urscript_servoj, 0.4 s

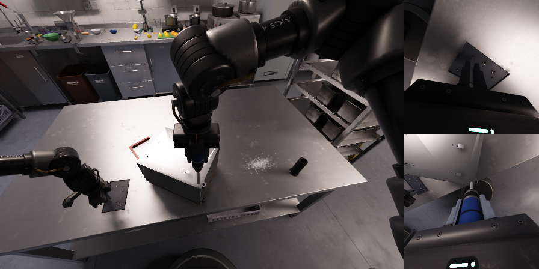R joints 118 -1 -99 113 -70 22 25, 392 12 1117, -1 0 -100, 0 -100 0, 37. L joints 79 59 -121 108 -52 -17 76, 387 415 800, -1 -1 -100, 85 52 -1, 9. Torso joints 801. Base. Camera 131 0 1497, 68 0 -73, -1 -100 0
servoj([2.0578, -0.0173, -1.7284, 1.9668, -1.2208, 0.3902, 0.4433]) # right
rq_move(168) # right
servoj([1.3734, 1.0270, -2.1084, 1.8801, -0.9117, -0.2927, 1.3269]) # left
rq_move(235) # left
set_torso([0.801])
set_base([0.000, 0.000, 0.0000])

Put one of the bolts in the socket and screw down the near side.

servoj([2.0488, -0.0205, -1.7335, 1.9682, -1.2188, 0.3781, 0.4458]) # right
rq_move(254) # right
servoj([1.3732, 1.0274, -2.1085, 1.8809, -0.9114, -0.2936, 1.3270]) # left
rq_move(233) # left
set_base([0.000, 0.000, -0.0001])
